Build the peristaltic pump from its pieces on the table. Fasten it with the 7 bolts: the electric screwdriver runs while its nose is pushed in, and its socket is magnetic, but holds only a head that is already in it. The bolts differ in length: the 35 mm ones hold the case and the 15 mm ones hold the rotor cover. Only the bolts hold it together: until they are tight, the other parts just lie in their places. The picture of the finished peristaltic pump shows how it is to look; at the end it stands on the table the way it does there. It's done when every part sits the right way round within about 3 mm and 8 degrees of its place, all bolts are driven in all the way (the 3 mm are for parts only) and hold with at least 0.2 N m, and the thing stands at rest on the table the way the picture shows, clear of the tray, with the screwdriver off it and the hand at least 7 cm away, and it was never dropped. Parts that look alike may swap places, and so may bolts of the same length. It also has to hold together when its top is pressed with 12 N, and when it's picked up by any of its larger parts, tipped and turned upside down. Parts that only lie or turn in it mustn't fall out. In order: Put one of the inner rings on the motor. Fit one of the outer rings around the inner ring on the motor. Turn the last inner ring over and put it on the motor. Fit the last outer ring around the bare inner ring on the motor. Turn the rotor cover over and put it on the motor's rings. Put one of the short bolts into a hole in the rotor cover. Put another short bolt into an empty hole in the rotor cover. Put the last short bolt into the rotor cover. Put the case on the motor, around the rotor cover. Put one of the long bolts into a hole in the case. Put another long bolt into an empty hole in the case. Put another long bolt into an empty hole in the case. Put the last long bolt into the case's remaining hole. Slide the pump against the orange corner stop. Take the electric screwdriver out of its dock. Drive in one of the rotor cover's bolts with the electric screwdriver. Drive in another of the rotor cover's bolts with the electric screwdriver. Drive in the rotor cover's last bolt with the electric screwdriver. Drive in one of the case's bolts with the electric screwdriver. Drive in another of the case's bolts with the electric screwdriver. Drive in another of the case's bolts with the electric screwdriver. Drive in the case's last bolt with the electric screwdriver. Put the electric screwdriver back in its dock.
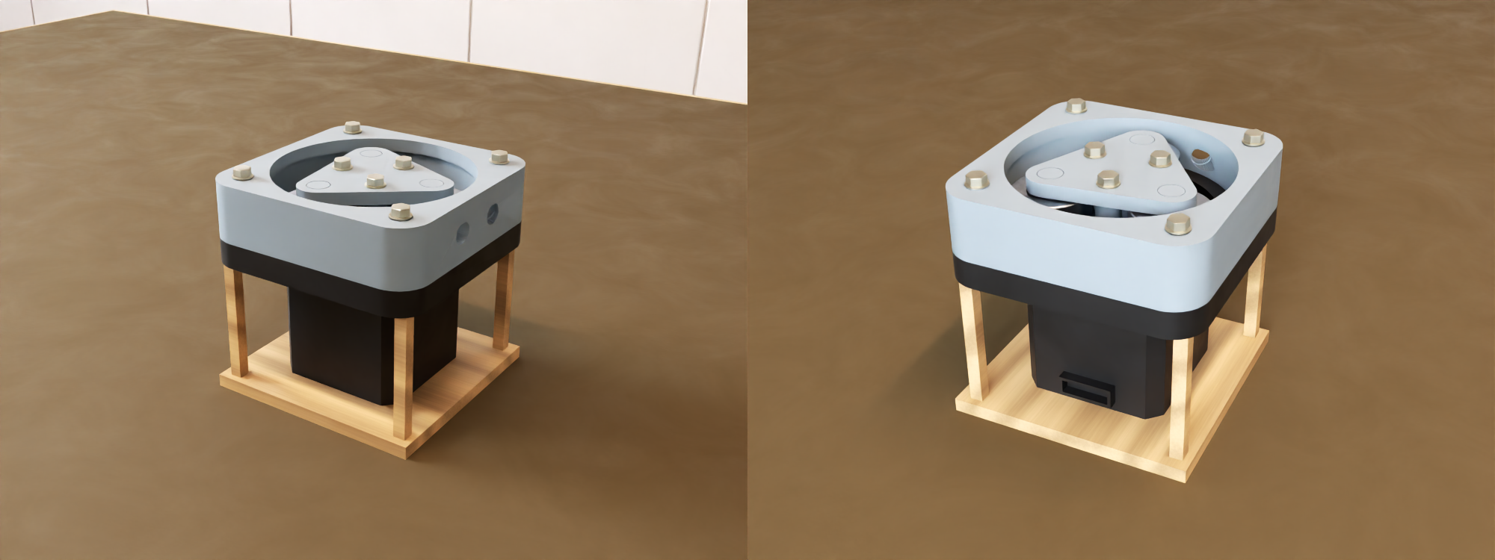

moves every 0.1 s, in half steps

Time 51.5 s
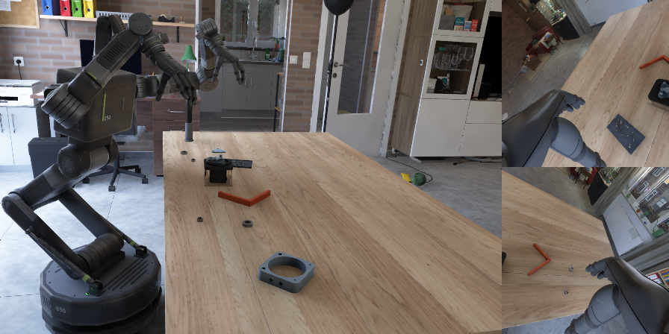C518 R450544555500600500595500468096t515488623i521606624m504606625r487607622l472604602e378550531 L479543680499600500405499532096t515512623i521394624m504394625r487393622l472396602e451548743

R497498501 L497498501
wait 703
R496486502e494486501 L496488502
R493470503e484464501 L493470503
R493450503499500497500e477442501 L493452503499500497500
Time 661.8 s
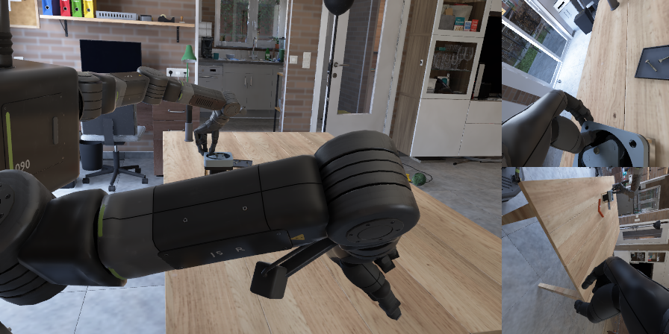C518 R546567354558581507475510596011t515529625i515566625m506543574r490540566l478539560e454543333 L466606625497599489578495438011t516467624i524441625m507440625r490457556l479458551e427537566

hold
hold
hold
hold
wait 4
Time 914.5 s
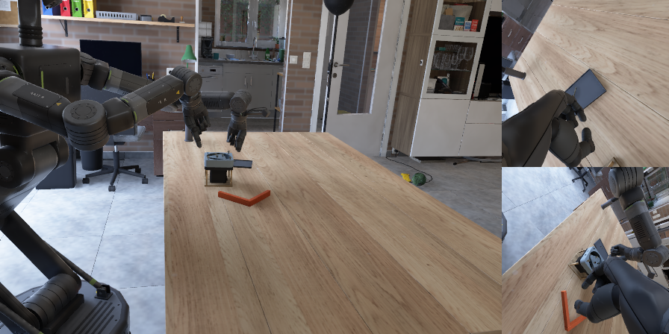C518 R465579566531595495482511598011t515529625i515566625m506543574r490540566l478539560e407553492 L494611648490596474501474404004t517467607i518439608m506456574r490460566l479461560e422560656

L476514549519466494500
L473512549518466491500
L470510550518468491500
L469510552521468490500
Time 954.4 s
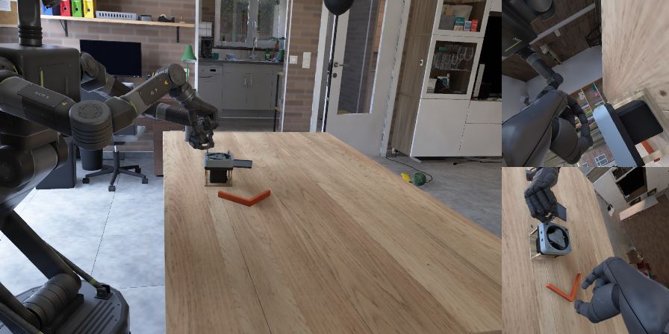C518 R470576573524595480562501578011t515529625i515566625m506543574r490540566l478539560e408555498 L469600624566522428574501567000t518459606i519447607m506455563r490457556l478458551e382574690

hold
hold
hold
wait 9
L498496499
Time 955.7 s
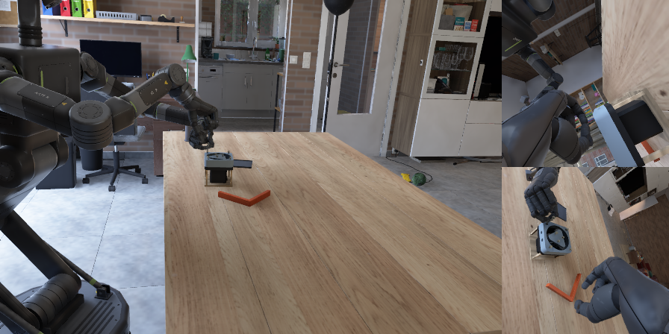C518 R470576573524595480562501578011t515529625i515566625m506543574r490540566l478539560e408555498 L469600624566522428574501567000t518459606i519447607m506455563r490457556l478458551e382574690

hold
L498494499
hold
hold
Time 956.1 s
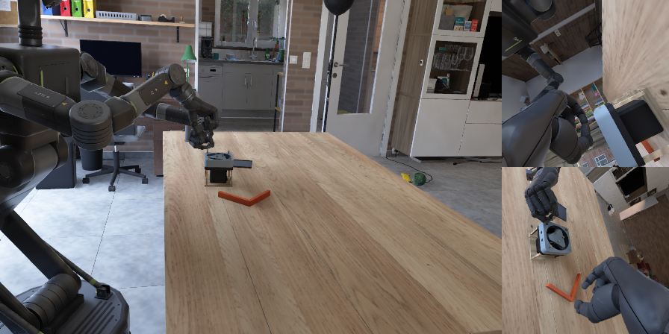C518 R470576573524595480562501578011t515529625i515566625m506543574r490540566l478539560e408555498 L469599624566522428574501567000t518459606i519447607m506455563r490457556l478458551e382574690

hold
hold
L497498498
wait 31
L498496499499500497500
L498498496501500496500
L496498495501500491500
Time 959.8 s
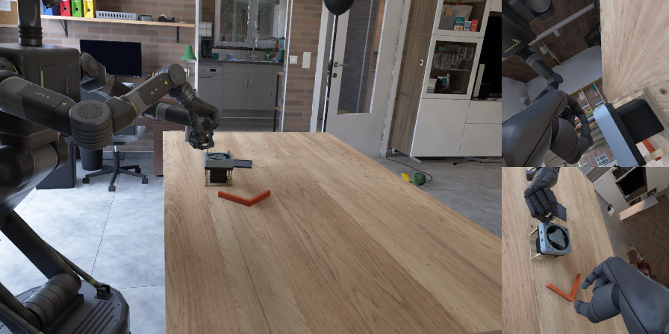C518 R471576573524595480562501578011t515529625i515566625m506543574r490540566l478539560e408555498 L469599623566521428574500567000t518459606i519447607m506455563r490457556l478458551e382574690

L496498495502500490500
L498498496502500490500
L499498497501500491500
hold
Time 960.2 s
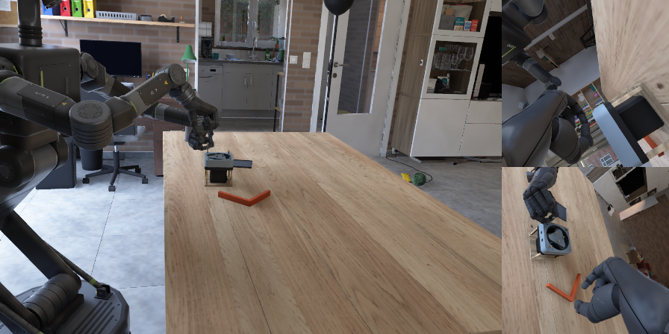C518 R470576573524595480562501578011t515529625i515566625m506543574r490540566l478539560e408555498 L468599623567517428574494567000t518459606i519447607m506455563r490457556l478458551e381574690

L497498498
hold
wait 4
L498498499
L498500499
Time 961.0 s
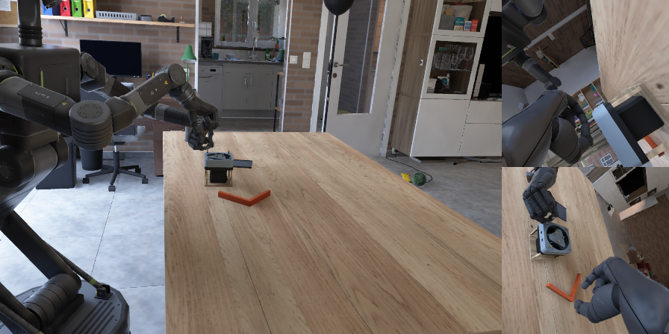C518 R471576573524595480562501578011t515529625i515566625m506543574r490540566l478539560e408555498 L468600623567517428574494567000t518459606i519447607m506455563r490457556l478458551e381575690

L498502499
hold
hold
hold
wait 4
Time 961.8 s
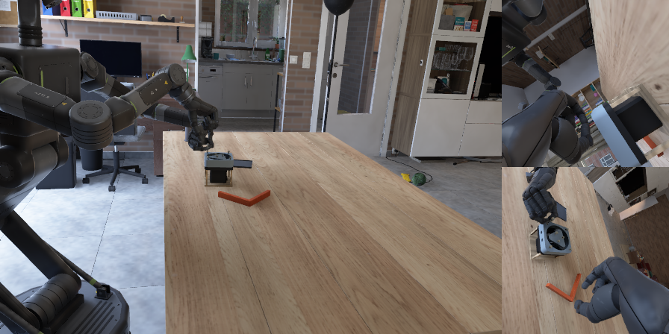C518 R471576573524595480562501578011t515529625i515566625m506543574r490540566l478539560e408555498 L468600623567517428574494567000t518459606i519447607m506455563r490457556l478458551e381575690

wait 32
L498498499
hold
L498500499
L498502499
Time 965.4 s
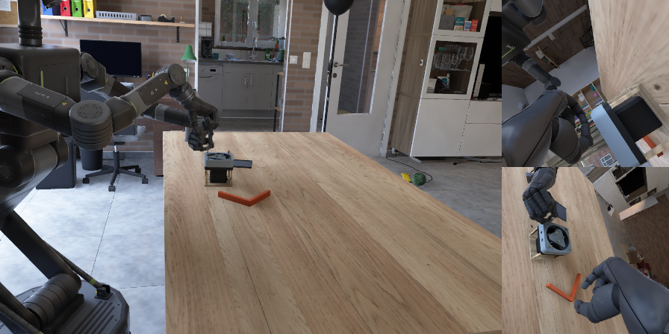C518 R471576573524595480562501578011t515529625i515566625m506543574r490540566l478539560e408555498 L468600623567517428574494567000t518459606i519447607m506455563r490457556l478458551e381575690

L498506499
L498506499
L498506499
L498504499
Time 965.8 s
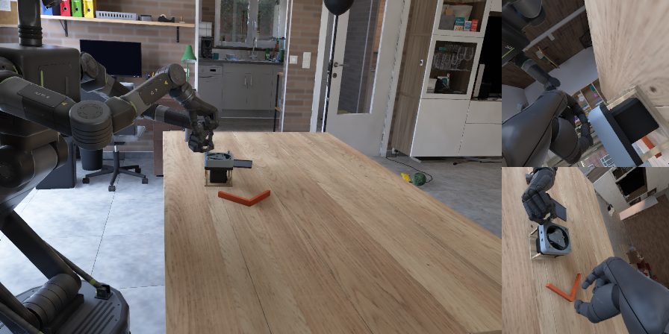C518 R471576573524595480562501578011t515529625i515566625m506543574r490540566l478539560e408555498 L469602623567517428574494567000t518459606i519447607m506455563r490457556l478458551e381576689

L497502498
hold
hold
hold
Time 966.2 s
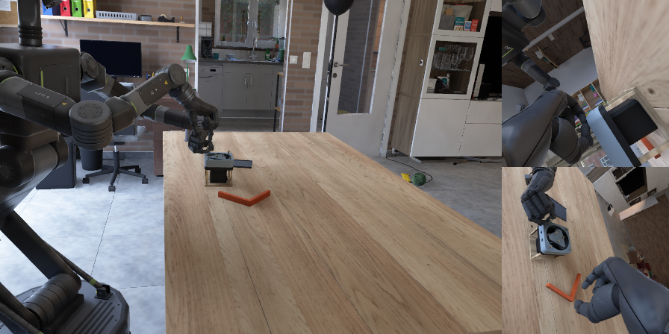C518 R471576573524595480562501578011t515529625i515566625m506543574r490540566l478539560e408555498 L468603623567517428574494567000t518459606i519447607m506455563r490457556l478458551e381576689

hold
hold
hold
hold
hold
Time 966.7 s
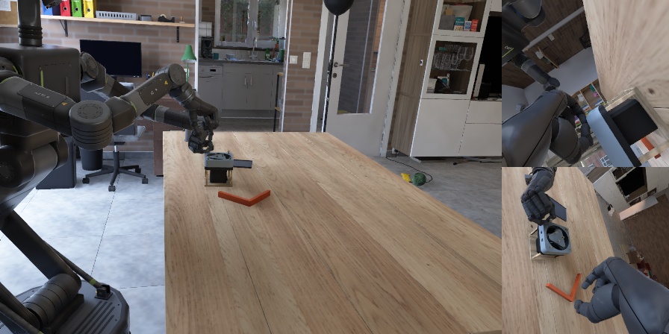C518 R471576573524595480562501578011t515529625i515566625m506543574r490540566l478539560e408555498 L468603623567517428574494567000t518459606i519447607m506455563r490457556l478458551e381576689

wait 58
Lt501496499
hold
hold
Li501504497
